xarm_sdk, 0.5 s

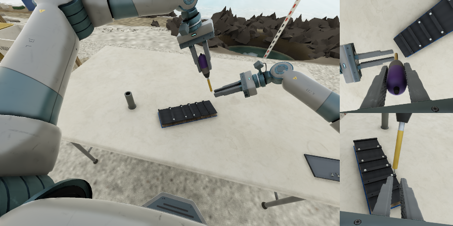R 685 -93 879, -1 82 -58, 100 1 0, 15. L 678 -4 1016, 3 -43 -90, -1 90 -43, 33. Base. Head 14 50. Camera 132 19 1331, 62 16 -77, 24 -97 0
right.set_servo_cartesian([684.8, -92.8, 879.0, 179.9, -54.9, 90.6])
right.set_gripper_position(100)
left.set_servo_cartesian([677.6, -3.6, 1015.9, -154.6, 1.3, -178.8])
left.set_gripper_position(220)
base.move(0.0, 0.0, 0.0)
head.move(14.1, 50.0)

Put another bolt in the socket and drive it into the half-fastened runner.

right.set_servo_cartesian([652.4, -185.5, 889.3, 169.3, -46.7, 106.0])
right.set_gripper_position(98)
left.set_servo_cartesian([622.2, -33.8, 990.7, -175.9, 1.5, -179.2])
left.set_gripper_position(1)
head.move(13.9, 50.1)
